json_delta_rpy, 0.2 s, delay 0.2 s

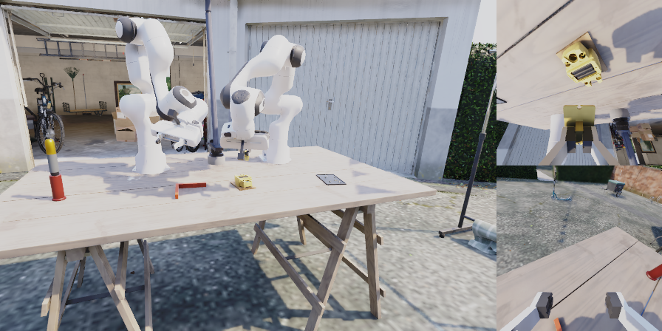R 466 -304 223, 67 -61 -42, -61 -78 16, 60. L 439 22 161, -44 24 -86, -47 -88 0, 7. Camera 1570 -379 448, -90 33 -28, 34 94 2

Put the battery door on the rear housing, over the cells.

{"right": {"position": {"x": -4.7, "y": -44.1, "z": 9.5}, "rotation": {"roll": 6.2, "pitch": 3.3, "yaw": -7.3}}, "left": {"position": {"x": -6.3, "y": 1.4, "z": -17.6}, "rotation": {"roll": -5.9, "pitch": -5.1, "yaw": -13.9}, "grip": 0.00}}
